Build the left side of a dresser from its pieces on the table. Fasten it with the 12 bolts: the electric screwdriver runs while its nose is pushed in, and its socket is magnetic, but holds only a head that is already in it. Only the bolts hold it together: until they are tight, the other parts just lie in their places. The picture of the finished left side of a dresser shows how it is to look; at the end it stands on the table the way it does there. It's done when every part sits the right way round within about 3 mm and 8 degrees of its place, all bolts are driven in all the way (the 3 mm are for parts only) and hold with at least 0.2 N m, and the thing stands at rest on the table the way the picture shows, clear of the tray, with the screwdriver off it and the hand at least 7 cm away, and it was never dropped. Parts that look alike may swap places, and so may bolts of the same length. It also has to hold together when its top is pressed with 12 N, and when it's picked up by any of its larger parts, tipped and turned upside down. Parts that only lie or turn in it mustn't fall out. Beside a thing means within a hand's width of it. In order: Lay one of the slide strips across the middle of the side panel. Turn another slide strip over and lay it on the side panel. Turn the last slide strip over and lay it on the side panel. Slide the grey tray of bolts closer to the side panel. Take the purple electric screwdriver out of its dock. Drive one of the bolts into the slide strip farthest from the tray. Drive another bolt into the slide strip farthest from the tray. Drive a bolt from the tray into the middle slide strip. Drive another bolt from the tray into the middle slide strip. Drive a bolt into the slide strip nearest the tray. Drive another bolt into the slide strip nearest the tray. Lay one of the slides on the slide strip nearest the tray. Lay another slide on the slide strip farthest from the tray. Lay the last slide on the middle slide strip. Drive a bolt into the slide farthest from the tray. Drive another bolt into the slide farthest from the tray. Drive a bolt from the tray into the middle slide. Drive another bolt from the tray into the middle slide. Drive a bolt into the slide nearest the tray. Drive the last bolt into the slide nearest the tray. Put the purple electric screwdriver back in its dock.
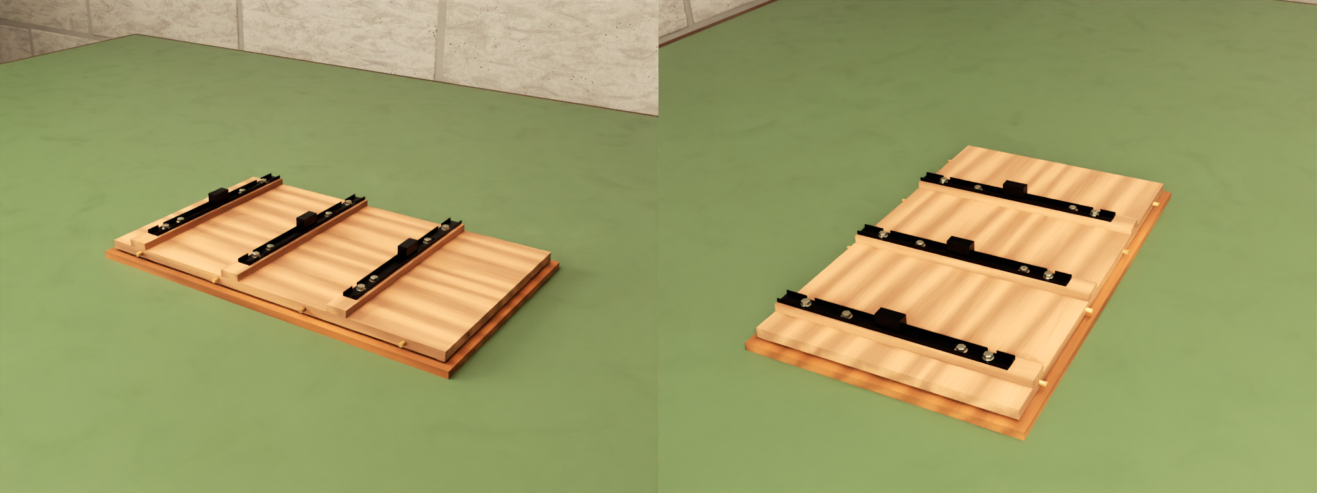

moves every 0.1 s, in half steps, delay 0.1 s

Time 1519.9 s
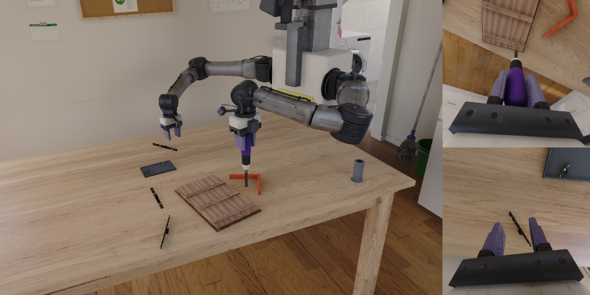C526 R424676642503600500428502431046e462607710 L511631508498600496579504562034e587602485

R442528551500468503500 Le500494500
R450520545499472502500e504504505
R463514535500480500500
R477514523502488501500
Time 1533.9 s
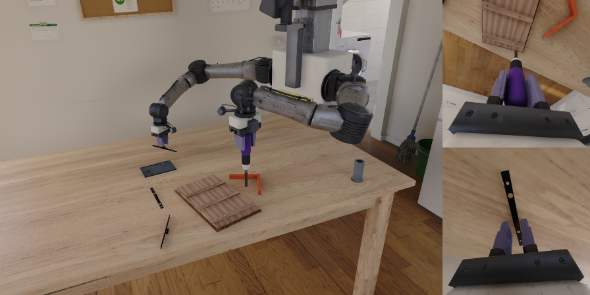C526 R411691653502600500446501416020e461611708 L511631508498600496579504562034e587601485

R500518500
R500512500
hold
hold
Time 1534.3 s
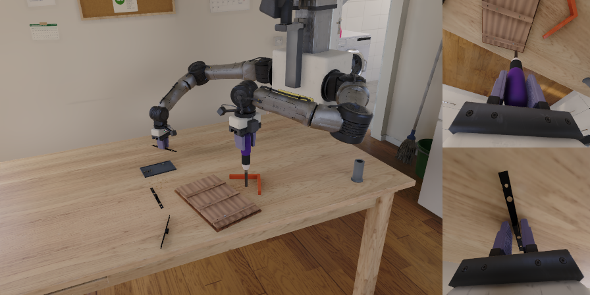C526 R411694653502600500446501416020e461613707 L511631508498600496579504562034e587601485

R498500499500500500480
hold
R500500500
hold
hold
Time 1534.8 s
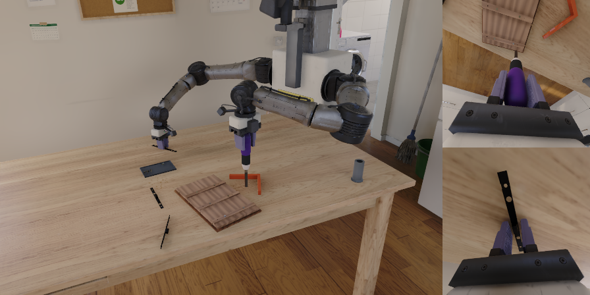C526 R411694653502600500446501416016e461613707 L511631508498600496579504562034e587601485

hold
hold
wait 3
R501498498
R501490498
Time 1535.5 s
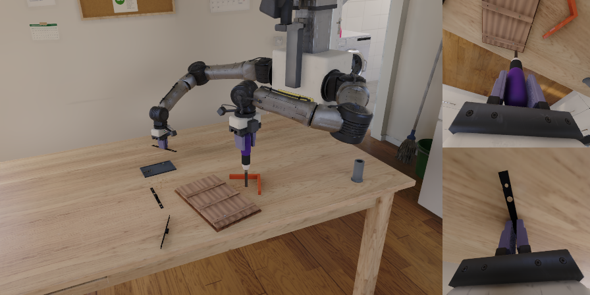C526 R411694653502600500446501416007e461613707 L511631508498600496579504562034e587601485

R500480500
R500474500
R498470499
R500474500
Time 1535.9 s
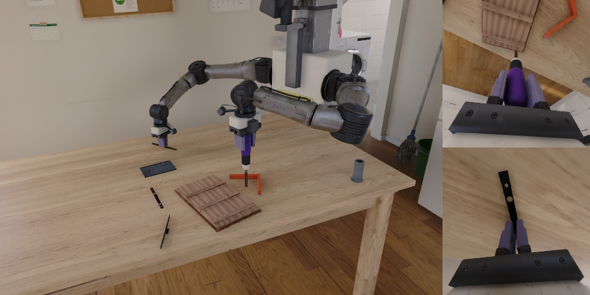C526 R411690653502600500446501416007e461611709 L511631508498600496579504562034e587601485

R500484500
R500492500
hold
hold
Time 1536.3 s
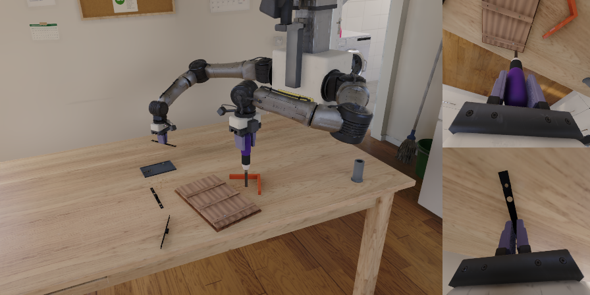C526 R411687653502600500446501416007e462610709 L511631508498600496579504562034e587601485

R500500500
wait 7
R500498500
R501490498
R502482494
R506474482500496500500
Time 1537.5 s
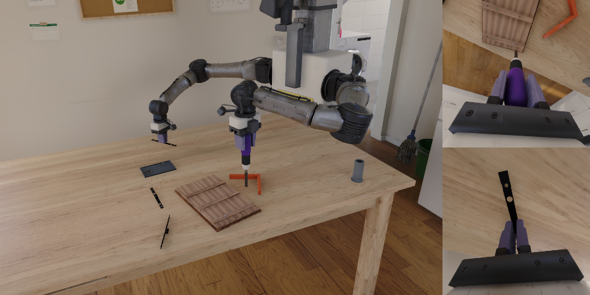C526 R412685653502600500446501416007e462610710 L511631508498600496579504562034e587601485

R515472468500490500500
R526474447500484500500
R536480431500480500500e485488471
R544486418500476500500
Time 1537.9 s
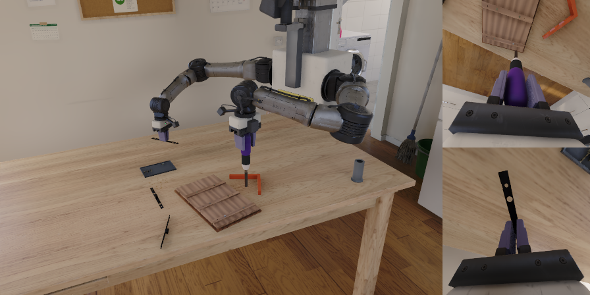C526 R417679642502600500455501411007e460608706 L511632508498600496579504562034e587602485

R549490411500474500500
R551490408500472500500
R548492408498472499500
R546494409498472499500
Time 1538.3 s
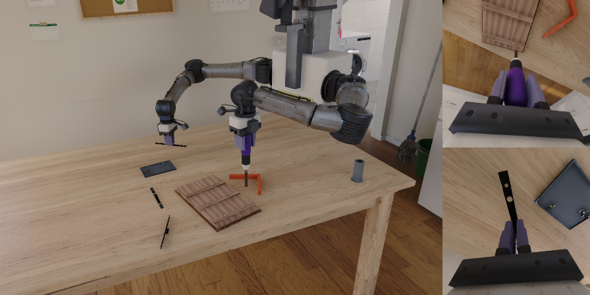C526 R427677623502600501474501403007e456608695 L511631508498600496579504562034e587602485

R546494409500474500500e482496428
R546492409500474500500
R545490406500474500500
R546492409500472500500
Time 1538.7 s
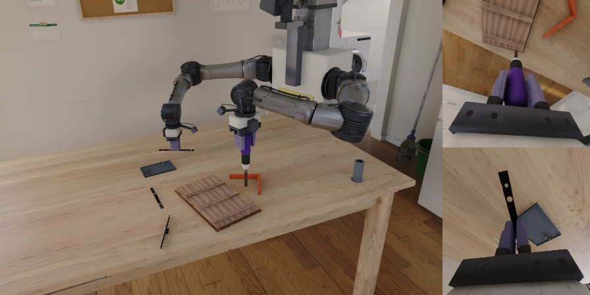C526 R437676603502600501494501400007e453608679 L511632508498600496579504562034e588601485

R549488411500472500500e493494421
R549488411500474500500
R547486410500474500500
R547490410498472499500
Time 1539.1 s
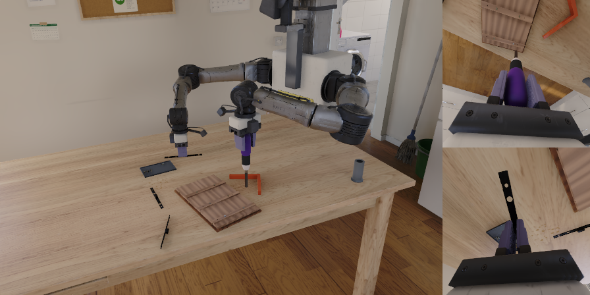C526 R447673583501600502514502401007e452607662 L511631508498600496579504562034e587602485

R547496410498472499500e511500415
R546494414500474500500
R545492416500474500500
R548494413500472500500
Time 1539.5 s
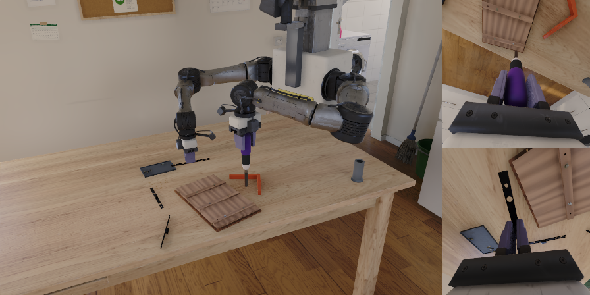C526 R457672564502600502534501406007e455607643 L511632508498600496579504562034e587601485

R549496411499474502500e529500414
R545498416499476502500
R538504425498478499500
R529518444498482499500
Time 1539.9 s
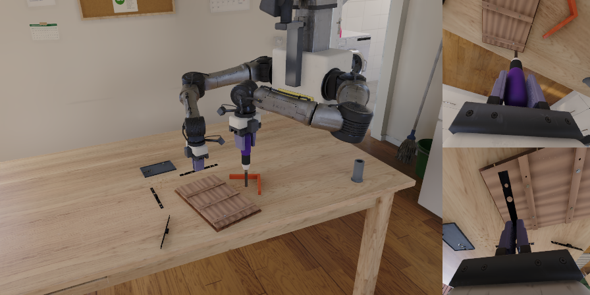C526 R467672546501600502551501414007e462609626 L511631508498600496579504562034e587601485

R520530465499490502500
R509536485499496502500 L500498500
R501534496500498500500
R499528502
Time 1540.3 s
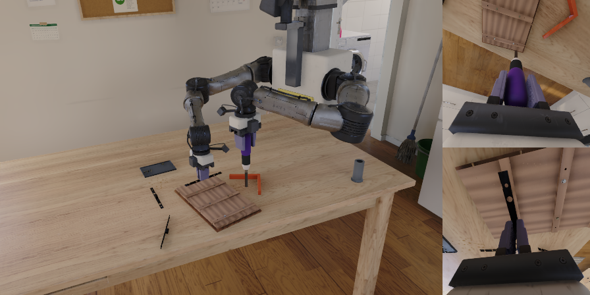C526 R469679541501600502555501417007e465613621 L511632508498600496579504562034e588601485

R500518500
R500506500
hold
hold
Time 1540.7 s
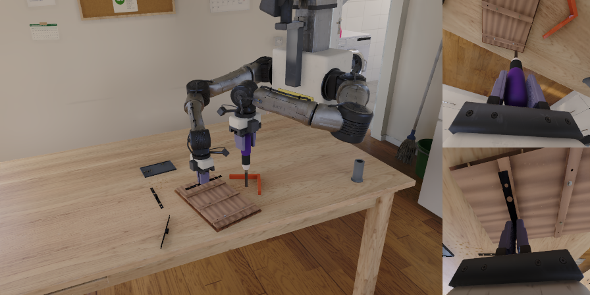C526 R470681541501600502555501417007e465615621 L511632508498600496579504562034e588601485

hold
R500500500
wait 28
R497502500
R497506500
R497508500
R500510500
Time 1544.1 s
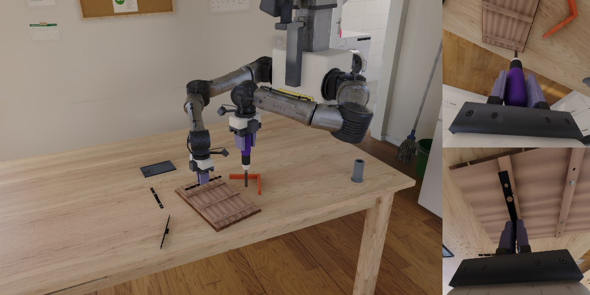C526 R469682541501600502555501417007e465615621 L511632508498600496579504562034e588601485

R498510499
R498512499
R498512499
R498512499
